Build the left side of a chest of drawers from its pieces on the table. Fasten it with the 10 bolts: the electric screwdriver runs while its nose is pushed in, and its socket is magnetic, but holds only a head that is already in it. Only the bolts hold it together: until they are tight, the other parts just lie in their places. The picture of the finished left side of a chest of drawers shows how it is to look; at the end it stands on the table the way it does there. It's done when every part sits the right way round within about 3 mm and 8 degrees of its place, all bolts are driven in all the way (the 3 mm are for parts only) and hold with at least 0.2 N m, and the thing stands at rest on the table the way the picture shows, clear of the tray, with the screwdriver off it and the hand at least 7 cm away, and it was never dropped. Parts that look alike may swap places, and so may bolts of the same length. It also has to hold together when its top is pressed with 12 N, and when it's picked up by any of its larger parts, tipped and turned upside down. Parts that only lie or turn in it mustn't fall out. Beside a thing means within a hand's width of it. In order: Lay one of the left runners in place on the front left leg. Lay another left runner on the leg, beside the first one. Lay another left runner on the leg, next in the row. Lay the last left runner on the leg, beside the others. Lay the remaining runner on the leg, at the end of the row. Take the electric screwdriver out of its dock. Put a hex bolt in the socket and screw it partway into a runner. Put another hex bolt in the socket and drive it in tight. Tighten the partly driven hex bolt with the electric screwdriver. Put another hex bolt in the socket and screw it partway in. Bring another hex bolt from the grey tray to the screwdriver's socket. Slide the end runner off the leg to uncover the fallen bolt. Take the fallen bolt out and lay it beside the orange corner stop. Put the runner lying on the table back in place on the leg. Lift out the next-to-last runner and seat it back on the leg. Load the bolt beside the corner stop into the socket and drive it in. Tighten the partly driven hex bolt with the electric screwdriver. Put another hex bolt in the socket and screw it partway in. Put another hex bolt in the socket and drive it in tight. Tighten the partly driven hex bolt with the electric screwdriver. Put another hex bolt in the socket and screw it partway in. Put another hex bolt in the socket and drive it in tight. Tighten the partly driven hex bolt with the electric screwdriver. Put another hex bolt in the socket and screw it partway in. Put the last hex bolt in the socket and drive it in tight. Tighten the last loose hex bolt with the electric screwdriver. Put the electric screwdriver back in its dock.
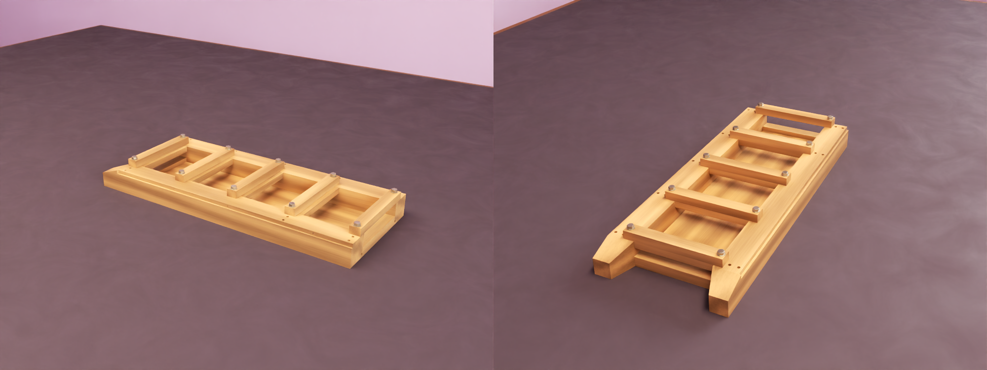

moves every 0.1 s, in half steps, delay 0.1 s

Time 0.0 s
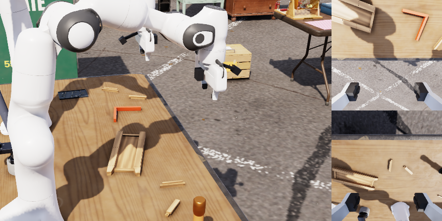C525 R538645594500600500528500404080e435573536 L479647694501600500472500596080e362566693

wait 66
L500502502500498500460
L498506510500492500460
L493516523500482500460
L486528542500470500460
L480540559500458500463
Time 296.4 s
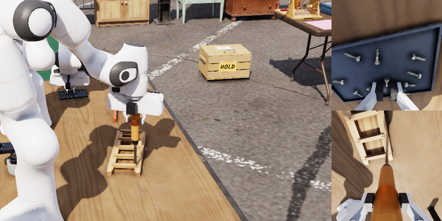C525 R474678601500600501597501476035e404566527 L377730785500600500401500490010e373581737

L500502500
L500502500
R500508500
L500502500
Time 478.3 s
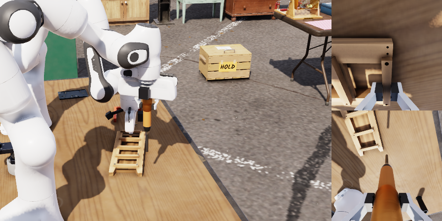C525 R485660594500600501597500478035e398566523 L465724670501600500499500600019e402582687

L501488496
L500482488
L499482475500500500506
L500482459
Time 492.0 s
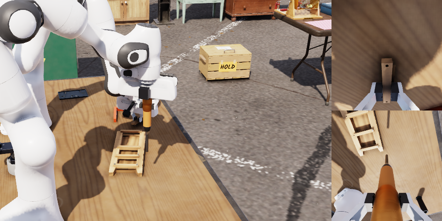C525 R485660594500600501597500477035e398566523 L470727701501600500410501544011e406584697

hold
hold
hold
hold
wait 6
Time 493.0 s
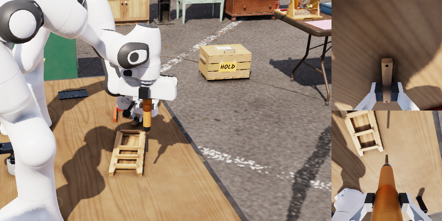C525 R485660594500600501597500477035e398566523 L470727701501600500410501544011e406584697

hold
hold
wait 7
L498498500
L498492500
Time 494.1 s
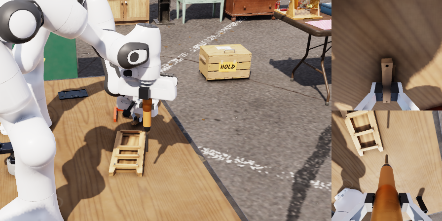C525 R485660594500600501597500478035e398566523 L470727701501600500410501544011e406584697

L500484498500502500500
L503476494500506500500
L502478490500512500500
L503488486500518500500
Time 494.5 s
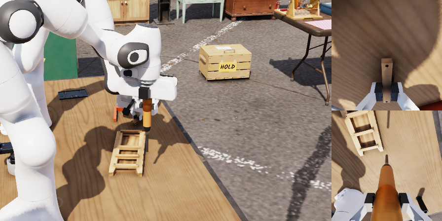C525 R485660594500600501597500477035e398566523 L470724701501600500412501547011e403582696

L503504486500520502500
L503518486500518502500
L502526490500512500500
L501522496
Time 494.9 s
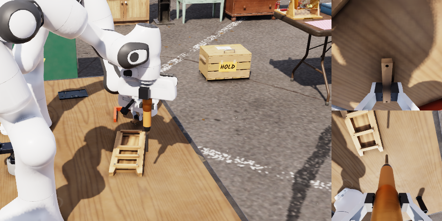C525 R485660594500600501597500478035e398566523 L471725698500600500419500559011e405583696

L500514500
L500504500500500500500
hold
hold
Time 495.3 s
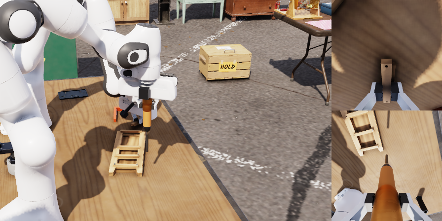C525 R485660594500600501597500478035e398566523 L471727698500600500420500560011e406584696

hold
Le504502489
hold
hold
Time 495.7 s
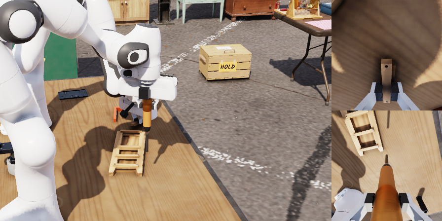C525 R485660594500600501597500477035e398566523 L471727698500600500420500560011e406584695

L498504500
hold
hold
hold
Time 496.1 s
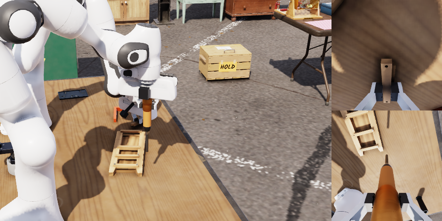C525 R485660594500600501597500477035e398566523 L471727698500600500420500560011e406584695

hold
hold
hold
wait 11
L500500500
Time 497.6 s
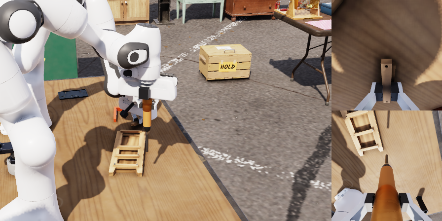C525 R485660594500600501597500477035e398566523 L471727698500600500420500560011e406584695

L500494500
L500486500
L500480500
L500486500
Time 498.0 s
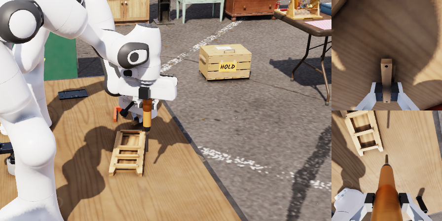C525 R485660594500600501597500478035e398566523 L471725698500600500420500560011e404583695

hold
L498508500
L498516500
L498518500
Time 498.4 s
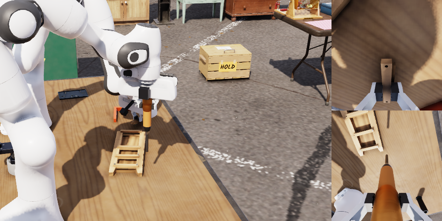C525 R485660594500600501597500478035e398566523 L471726698500600500420500560011e405583695

L500514500
hold
L500504500
hold
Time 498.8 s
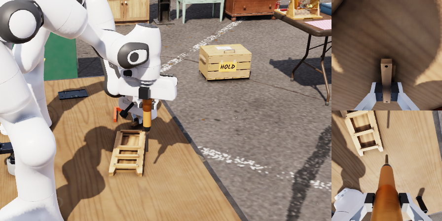C525 R485660594500600501597500478035e398566523 L471727698500600500420500560011e406584695

hold
hold
hold
hold
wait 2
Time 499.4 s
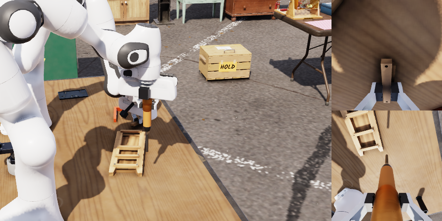C525 R485660594500600501597500477035e398566523 L471727698500600500420500560011e406584695

hold
hold
hold
hold
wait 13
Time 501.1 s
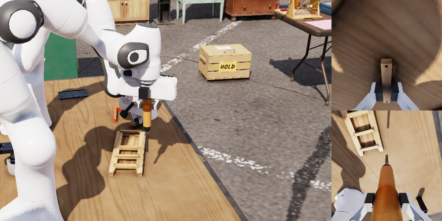C525 R485660594500600501597500478035e398566523 L471727698500600500420500560011e406584695

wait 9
L498504500
hold
hold
hold
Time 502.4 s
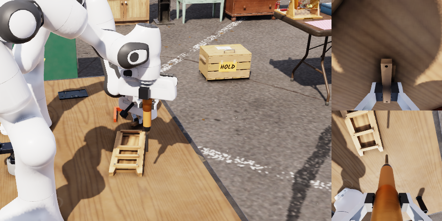C525 R485660594500600501597500478035e398566523 L471727698500600500420500560011e406584695

hold
hold
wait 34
L498502500
L498500500
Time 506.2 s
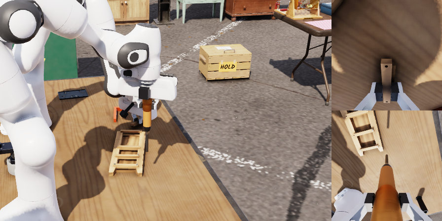C525 R485660594500600501597500478035e398566523 L471727698500600500420500560011e406584695

L500496500
L500492500
L500488500
L500486500500500500495
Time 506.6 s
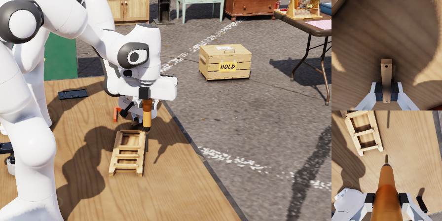C525 R485660594500600501597500478035e398566523 L471726698500600500420500560011e405583695

L500484500
L500482500
L500480500
L500478500
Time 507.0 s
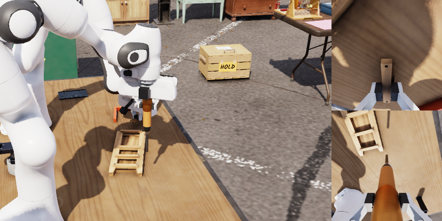C525 R485660594500600501597500478035e398566523 L471722698501600500420500560011e402581695

L500478500
L502480500
L500490500
hold
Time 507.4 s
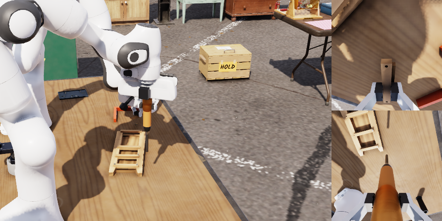C525 R485660594500600501597500477035e398566523 L471718698500600500420500560011e399579695

hold
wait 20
L500496498
L500488492500504500500
L499476482500512498500
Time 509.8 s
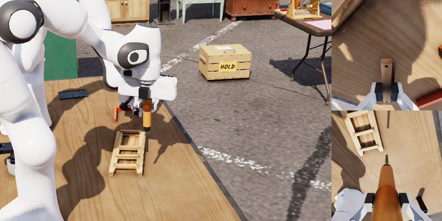C525 R485660594500600501597500478035e398566523 L471718697500600500420500560011e398579694

L497464465500522498500
L494456448500530498500
L491454429500540498500
L492458415500548498500
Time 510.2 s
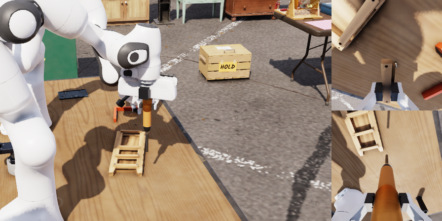C525 R486660594500600501597500477035e398566523 L470710688502600500432501574011e390574692

L490476404500556498500
L488498404500558498500
L484520405500556498500
L486534414501550496500
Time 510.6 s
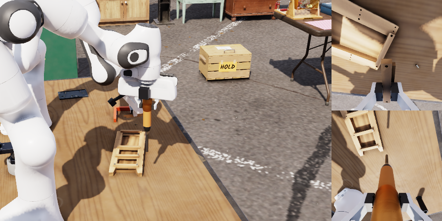C525 R485660594500600501597500478035e398566523 L467706668504600500468501595011e389574688

L487546428499542496500
L492552447498532498500
L494550466498520498500
L498540481500510498500
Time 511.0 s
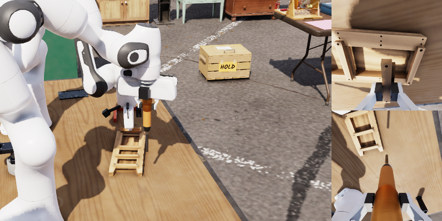C525 R485660594500600501597500478035e398566523 L465716654505600499497501600011e397579684

L497528493
L498516498
L500506500498500500500
hold
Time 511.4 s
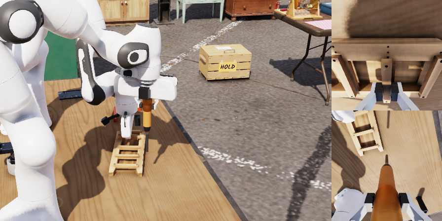C525 R485660594500600501597500477035e398566523 L464721652506600499500501600011e401581682

hold
hold
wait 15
L502502502
L504506503
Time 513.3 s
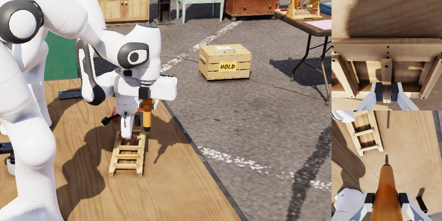C525 R486660594500600501597500477035e398566523 L465722652506600498500502600011e401581682

L504508503
L504506501
hold
L502500500500500498500
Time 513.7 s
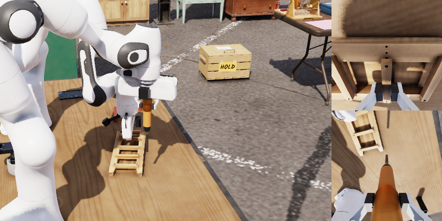C525 R485660594500600501597500478035e398566523 L465723653506600498500502600011e402582682

L502502500501500496500
L502504500501500494500
L500506498502500492500
L500508500499500494500
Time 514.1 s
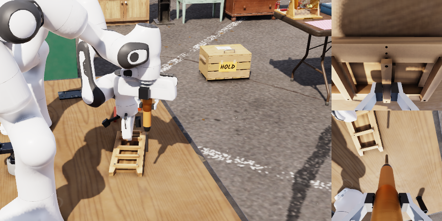C525 R485660594500600501597500477035e398566523 L465724653510599499500501600011e402583680

hold
L498504500500500498500
hold
hold
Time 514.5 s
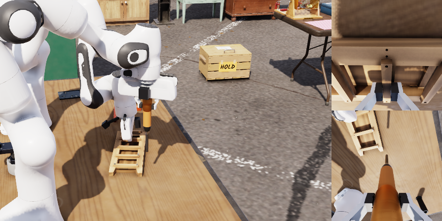C525 R485660594500600501597500477035e398566523 L465724653512599499500501600011e402583679

hold
hold
Le498500491
hold
hold
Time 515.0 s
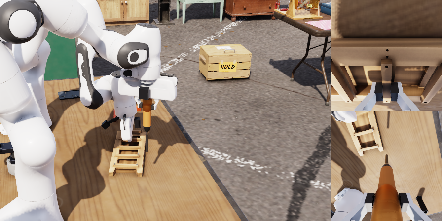C525 R485660594500600501597500477035e398566523 L465724653512599499500501600011e402583678

hold
hold
hold
hold
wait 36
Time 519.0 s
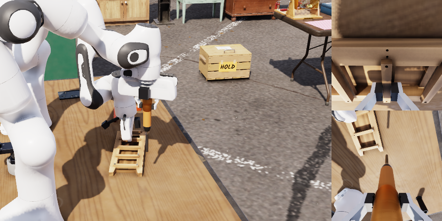C525 R485660594500600501597500478035e398566523 L465724653512599499500501600011e402583678

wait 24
L500502500500500500516
hold
L500500500
L500496500
L502488500
L501478504500498500500
